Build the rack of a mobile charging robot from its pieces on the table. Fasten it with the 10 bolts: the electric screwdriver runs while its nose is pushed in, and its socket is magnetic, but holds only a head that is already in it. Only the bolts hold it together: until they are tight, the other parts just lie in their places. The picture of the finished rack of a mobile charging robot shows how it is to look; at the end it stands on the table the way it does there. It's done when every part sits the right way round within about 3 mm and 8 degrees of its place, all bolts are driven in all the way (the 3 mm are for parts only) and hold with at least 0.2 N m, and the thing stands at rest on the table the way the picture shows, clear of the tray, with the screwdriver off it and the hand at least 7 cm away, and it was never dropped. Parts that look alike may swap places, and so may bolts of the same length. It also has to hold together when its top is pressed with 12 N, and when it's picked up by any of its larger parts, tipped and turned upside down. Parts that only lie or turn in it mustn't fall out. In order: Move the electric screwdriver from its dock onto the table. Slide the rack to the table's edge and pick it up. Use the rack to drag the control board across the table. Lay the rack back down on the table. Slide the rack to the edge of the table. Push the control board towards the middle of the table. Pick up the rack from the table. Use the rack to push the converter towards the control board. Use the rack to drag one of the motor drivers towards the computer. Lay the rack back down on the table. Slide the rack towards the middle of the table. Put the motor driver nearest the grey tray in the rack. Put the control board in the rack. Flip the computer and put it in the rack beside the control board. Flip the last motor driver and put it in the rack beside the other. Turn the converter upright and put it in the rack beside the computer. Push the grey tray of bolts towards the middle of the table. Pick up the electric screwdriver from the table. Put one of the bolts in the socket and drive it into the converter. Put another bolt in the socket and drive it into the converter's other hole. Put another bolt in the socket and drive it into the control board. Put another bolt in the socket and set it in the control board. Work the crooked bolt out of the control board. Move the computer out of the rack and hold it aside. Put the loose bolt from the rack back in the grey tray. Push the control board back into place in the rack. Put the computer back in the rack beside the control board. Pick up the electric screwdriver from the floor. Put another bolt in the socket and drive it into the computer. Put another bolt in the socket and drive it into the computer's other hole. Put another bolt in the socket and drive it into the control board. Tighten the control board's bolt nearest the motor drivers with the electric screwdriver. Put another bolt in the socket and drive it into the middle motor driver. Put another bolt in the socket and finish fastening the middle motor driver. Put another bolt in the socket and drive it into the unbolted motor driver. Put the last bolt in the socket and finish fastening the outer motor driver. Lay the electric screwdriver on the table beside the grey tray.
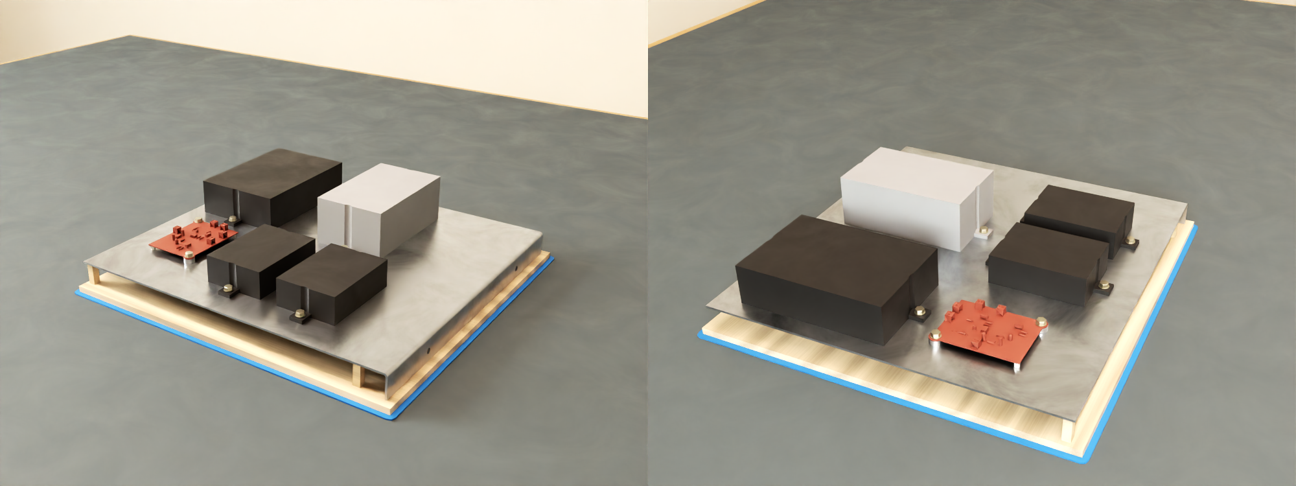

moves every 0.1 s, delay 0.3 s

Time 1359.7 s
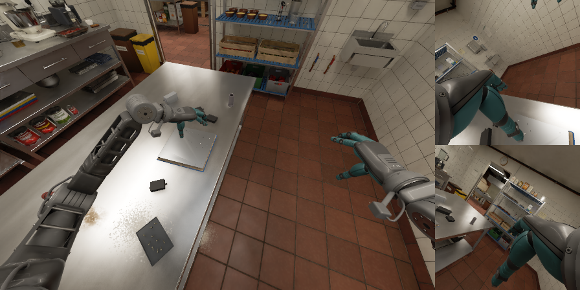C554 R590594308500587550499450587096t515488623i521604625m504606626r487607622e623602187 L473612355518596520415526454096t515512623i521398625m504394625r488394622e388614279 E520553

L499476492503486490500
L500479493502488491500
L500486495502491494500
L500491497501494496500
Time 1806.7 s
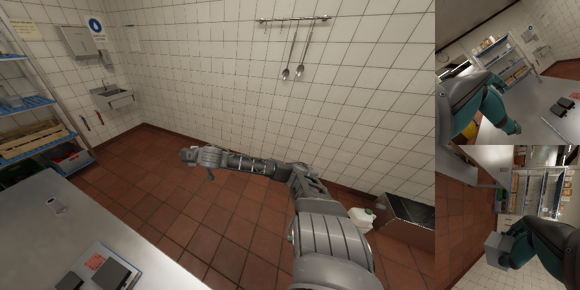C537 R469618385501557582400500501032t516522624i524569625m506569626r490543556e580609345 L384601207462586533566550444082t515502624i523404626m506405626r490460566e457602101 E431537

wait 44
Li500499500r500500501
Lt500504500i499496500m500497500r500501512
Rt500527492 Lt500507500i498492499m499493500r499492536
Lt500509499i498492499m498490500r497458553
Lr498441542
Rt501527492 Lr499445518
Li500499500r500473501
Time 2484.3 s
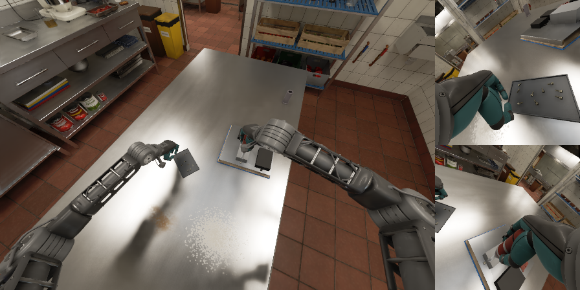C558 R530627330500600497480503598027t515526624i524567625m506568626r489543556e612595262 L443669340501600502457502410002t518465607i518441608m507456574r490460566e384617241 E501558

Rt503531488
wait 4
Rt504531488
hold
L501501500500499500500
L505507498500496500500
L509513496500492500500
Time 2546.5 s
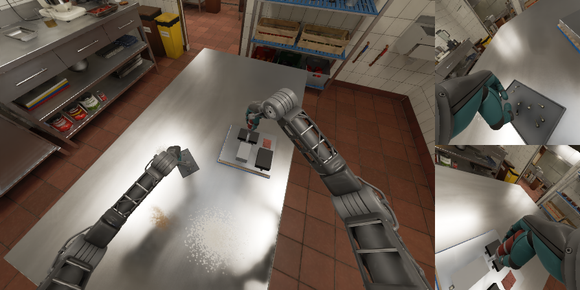C558 R538625357501600495480505598027t515523624i524565625m506566626r490543555e597604268 L452669334500600502515502401002t517466607i518441608m506456574r490460566e400632236 E501558

Rt502531489
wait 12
Rt503531489
hold
hold
hold
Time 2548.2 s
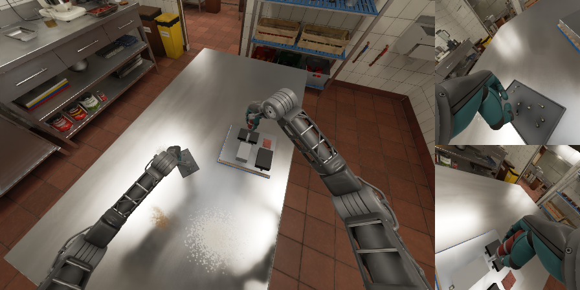C558 R538625357501600495480505598027t515523624i524565625m506566626r490543555e597604268 L452669334500600502515502401002t517466607i518441608m506456574r490460566e400632236 E501558

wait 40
Rm500485494
hold
hold
hold
hold
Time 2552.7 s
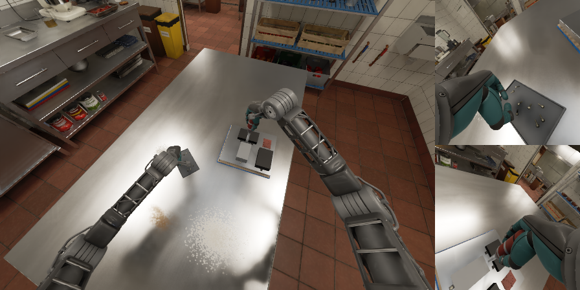C558 R538625357501600495480505598027t515523624i524565625m506566626r490543555e597604268 L452669334500600502515502401002t517466607i518441608m506456574r490460566e400632236 E501558

hold
hold
hold
hold
hold
hold
hold
hold
hold
hold
hold
hold
hold
hold
Rt503531489
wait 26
Rt503531489
hold
hold
hold
hold
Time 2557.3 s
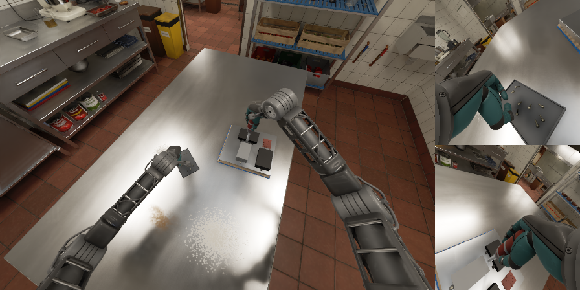C558 R538625357501600495480505598027t515523624i524565625m507566626r490543555e597604268 L452669334500600502515502401002t517466607i518441608m506456574r490460566e400632236 E501558

L502502500
L506508501
L510514502
L511516502
L509515502
L505514501
L502511501
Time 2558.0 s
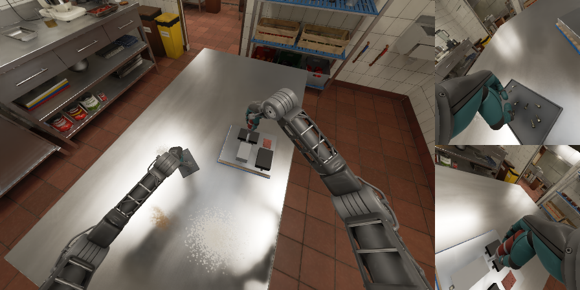C558 R538625357501600495480505598027t515523624i524565625m507566626r490543555e597604268 L454672334500600501515501401002t517466607i518441608m506456574r490460566e402633236 E501558

hold
L500502500
hold
hold
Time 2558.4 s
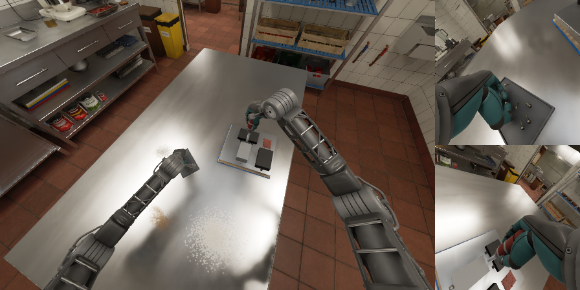C558 R538625357501600495480505598027t515523624i524565625m507566626r490543555e597604268 L456678334500600501515501401002t517466607i518441608m506456574r490460566e404635236 E501558

hold
Lt501500500
hold
Ri498485495 L500501500t500495500i500505500
L500500500
hold
Li500505500
L500500500t500498500
Lt500497500i500503500
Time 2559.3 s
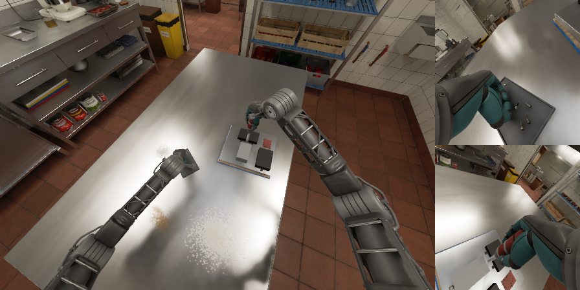C558 R538625357501600495480505598027t515523624i524565625m507566626r490543555e597604268 L456678335500600502515502401000t517462606i519444608m506456574r490460566e404635236 E501558

Lt500500499i500501499
Lt501497497i501503497m500500498r500500498
Lm500500497r500500497
Li501504498m500500497r500500497
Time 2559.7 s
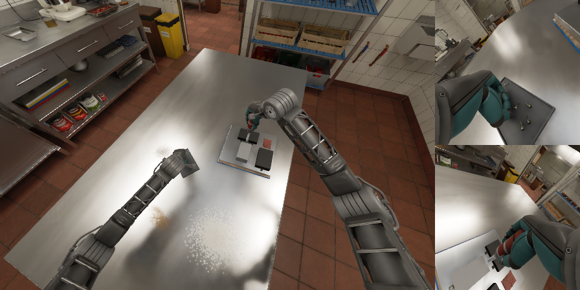C558 R538625357501600495480505598027t515523624i524565625m507566626r490543555e597604268 L456678334500600502515502401000t517460607i519447608m506457574r490460566e404635236 E501558

Lt500497499m500500497r500500497
Lm500500497
Lm500500497r500499498
Lr500499498
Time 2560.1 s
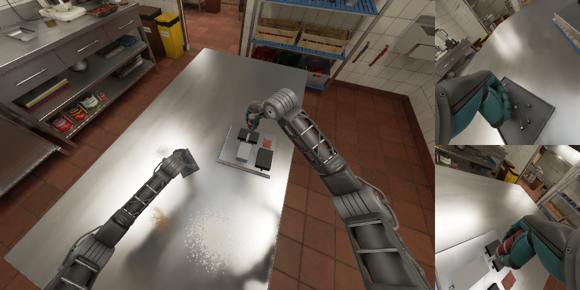C558 R538625357501600495480505598027t515523624i524565625m507566626r490543555e597604268 L456678334500600501515502401000t518460606i519447607m506456572r490460563e404635236 E501558

Lm500500498
hold
L500497500
L500494500m500499499r500499499
L500491501i500503498
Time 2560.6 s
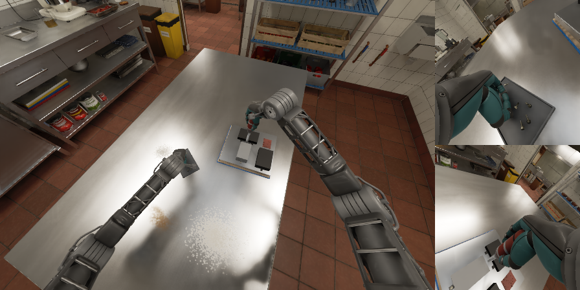C558 R538625357501600495480505598027t515523624i524565625m507566626r490543555e597604268 L456678334500600502515502401000t518460606i519448608m506456568r490459560e404635236 E501558

L500489501t500498499
L500492501i500502499
hold
Lm500501501r500501501
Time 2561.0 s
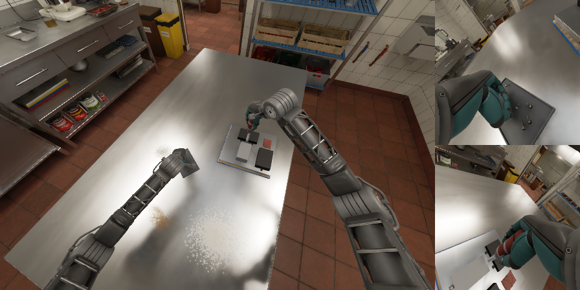C558 R538625357501600495480505598027t515523624i524565625m507566626r490543555e597604268 L456676334500600502515502401000t518460606i519448608m506456566r490458559e404635237 E501558

hold
Lm500501502
Rt503531489 Lt500499500r500500501
hold
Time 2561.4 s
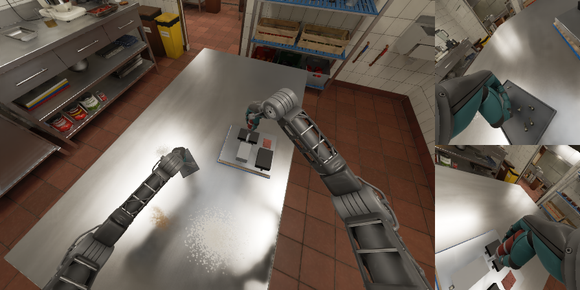C558 R538625357501600495480505598027t515523624i524565625m507566626r490543555e597604268 L456674334500600501515501401000t518460606i519448608m506456566r490458559e404634237 E501558

hold
hold
hold
hold
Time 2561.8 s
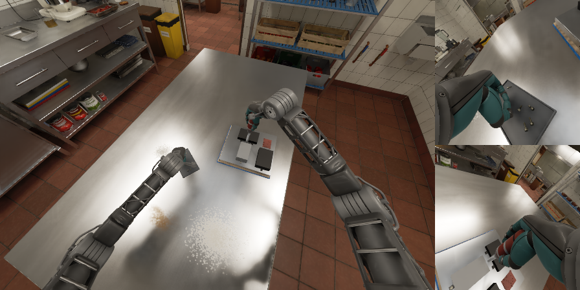C558 R538625357501600495480505598027t516523624i524565625m507566626r490543555e597604268 L456674334500600501515502401000t518460606i519448608m506457568r490459560e404634237 E501558

Lr500500501
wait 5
L500499500
L500499497500504500500
L501500493500509500500
L501501489500514501500e481493494
L500501486500517501500
L500499486500519501500
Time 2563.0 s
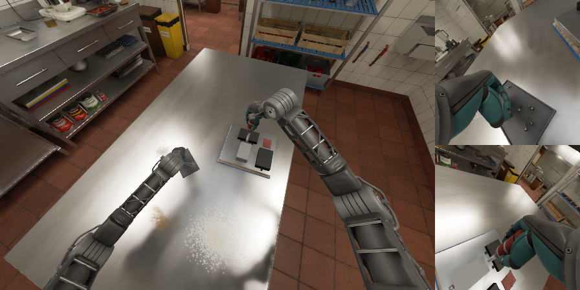C558 R538625357501600495480505598027t516523624i524565625m507566626r490543555e597604268 L456674334500600502513502401000t518460606i519448608m506457568r490459561e403634237 E501558

L501500485500519501500
L501500485500519501500
L501500485500519501500
L500500486500519500500
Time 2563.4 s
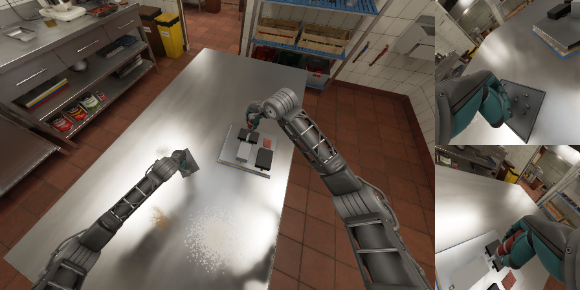C558 R538625357501600495480505598027t516523624i524565625m507566626r490543555e597604268 L456674329499600502491502400000t518460606i519448608m506457568r490459561e395631234 E501558

L500500486500519500500
L501500486500519501500
L501500486501519501500
L501500486501519500500
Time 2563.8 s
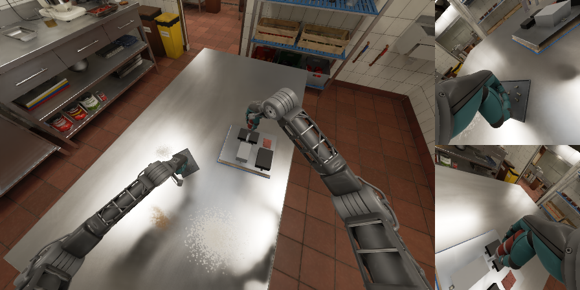C558 R538625357501600495480505598027t516523624i524565625m507566626r490543555e597604268 L457674323498600503464502407000t518460606i519448608m506457568r490459561e388626231 E501558

L500500486500519500500
L501499486500519501500
L501499486501519501500
R497499498498499503500 L502500485501519500500
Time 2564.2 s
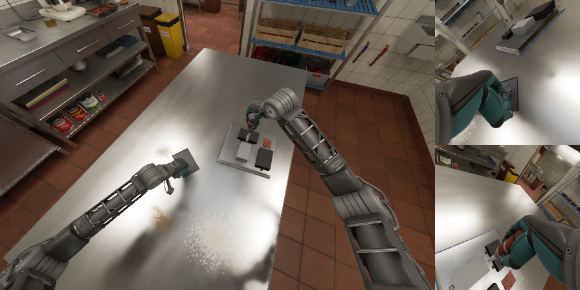C558 R538625357501600495480505598027t516523624i524565625m507566626r490543555e597604268 L457674317497600505440502420000t518460606i519448608m506457568r490459561e381620230 E501558

R493499494495499506500 L501500485500519500500
R489500489491498510500 L501500486500519501500
R486501486489497513500 L501500486501519501500
R483503483488497514500 L501501485501519500500
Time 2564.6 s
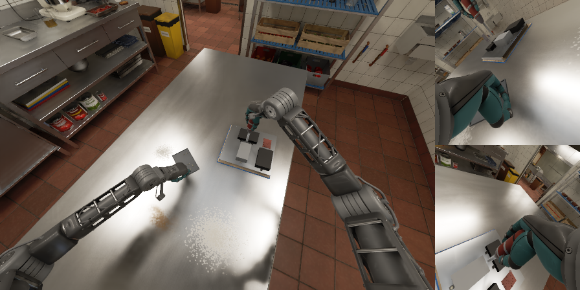C558 R538625356499600494480506598027t516523624i524565625m507566626r490543555e597604268 L457674311498600507421503439000t518460606i519448608m506457568r490459561e376615230 E501558

R480506481488497514500 L500500485501519500500
R478509480488497515500 L500500485500519500500
R478512480488496515500 L500500485500519500500
R479516480488496515500 L501500485501519500500
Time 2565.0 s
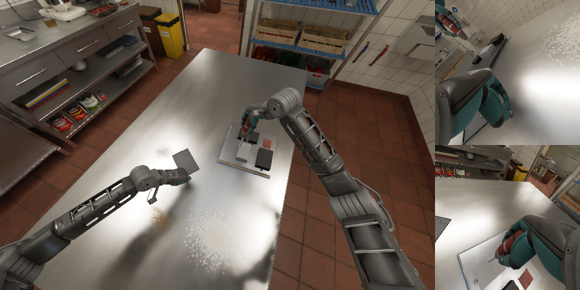C558 R531626350483597480475516595027t516523624i524565625m507566626r490543555e595607267 L458674304499600509407502463000t518460606i519448608m506457568r490459561e374611230 E501558

R477519480488497514500 L502500485501519500500
R476521480488497514500e492516490 L502500485501519500500
R475523479488497514500 L501500486501519500500
R475524479488497515500 L501500486501519500500
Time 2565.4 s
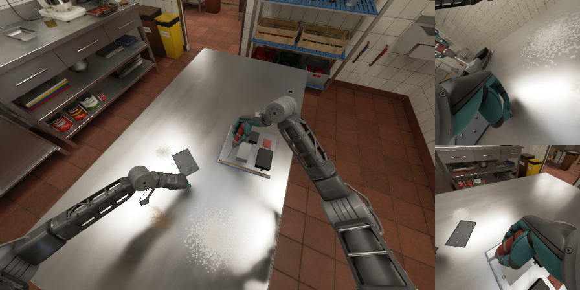C558 R522631341466586463465525590027t516524624i524565625m507566626r490543555e592613264 L458674298501600510401502489000t518460606i519448608m506457568r490459561e373609230 E501558

R474525478488497515500 L501500485500519500500
R473524477488497514500 L500500484501519500500
R471523477488496514500 L500500485501519500500
R470521476488497514500 L501500485501519500500
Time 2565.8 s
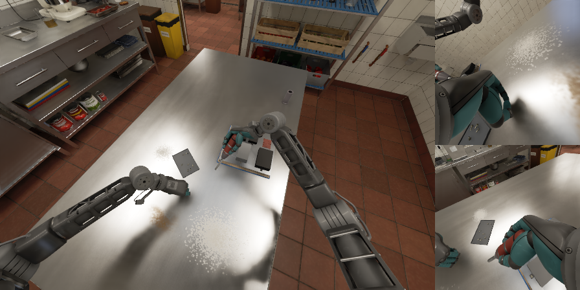C558 R511640331452570447456533584027t516524624i524565625m507566626r490543555e588621260 L459674292504599511401502516000t518460606i519448608m506457568r490459561e373609231 E501558

R469520476488497514500 L501500485500519500500
R471522477489497512500 L501500486500519499500
R473526478492498510500 L501502487501518499500
R478526481495499506500t504531489 L501503490501513500500
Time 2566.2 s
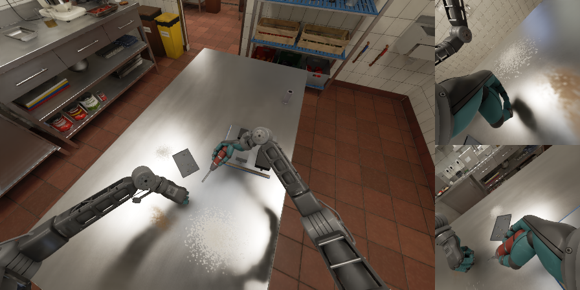C558 R499649321442548434445536575027t515524624i524565625m507566626r490543555e581628254 L459674286507599511409502542000t518460606i519448608m506457568r490459561e374610232 E501558

R482523483498500503500 L501505493500508500500
R486518486 L500507497500504500500
R488514488500500500500 L500509499500502500500
R493508492 L500508499
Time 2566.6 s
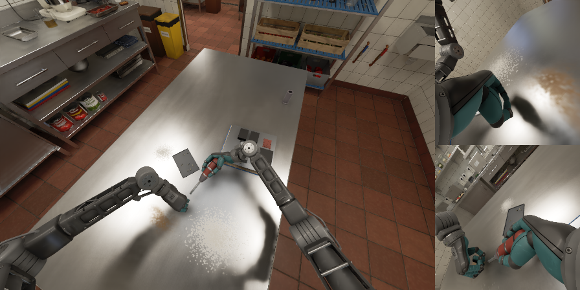C558 R487658311439531427437537569027t515524624i524565625m507566626r490543555e573634249 L460675280511599510422502563000t518460606i519448608m506457568r490459561e375611234 E501558

L500504500
hold
hold
hold
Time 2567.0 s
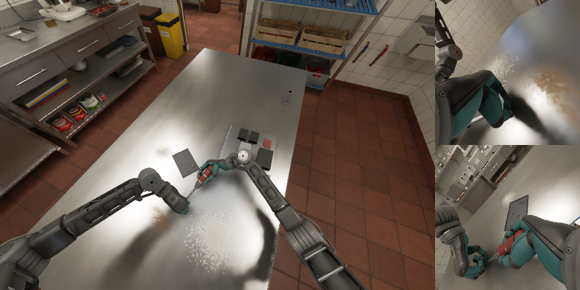C558 R482665306439530427437537568027t516524624i524565625m507566626r490543555e571637246 L460678279511599509425502566000t518460606i519448608m506457568r490459561e376612234 E501558

hold
hold
hold
hold
hold
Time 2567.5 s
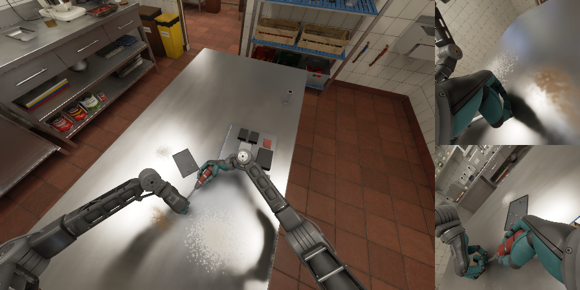C558 R483665306439530427437537568027t516524624i524565625m507566626r490543555e571637246 L460678279511599510425502566000t518460606i519448608m506457568r490459561e376612234 E501558

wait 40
R498500499
R496502496
R495503493
R495503492
R496502495
R498501498
hold
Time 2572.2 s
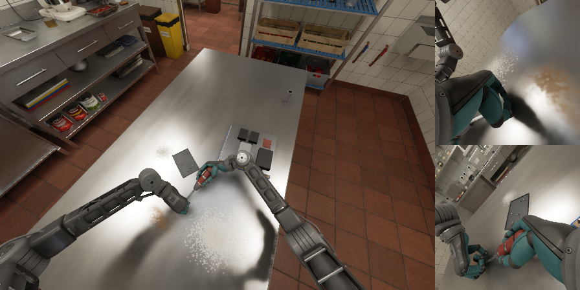C558 R481665305439530427437537569027t516524624i524565625m507566626r490543555e571638244 L460678279511599510425502566000t518460606i519448608m506457568r490459561e376612234 E501558

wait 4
Lt500498499i501503498m500500501
Lt500496498i501505497m500499500r500500499
Lt500494497i501506496m500499498r500500497
Lm500500497
